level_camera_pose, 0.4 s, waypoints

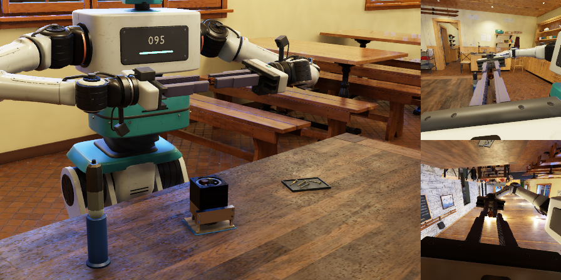R -23 234 1238, 83 0 56, -55 -17 82, 30. L 18 233 1264, -83 0 -56, -55 -18 82, 16. Base. Camera 1311, 1 29 96, 100 -2 0
R494559559583500556445483582030 L504558566417500444445482582016 B500500500

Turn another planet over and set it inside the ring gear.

R499558562583499556445482582030 L504558566417500444445483582000
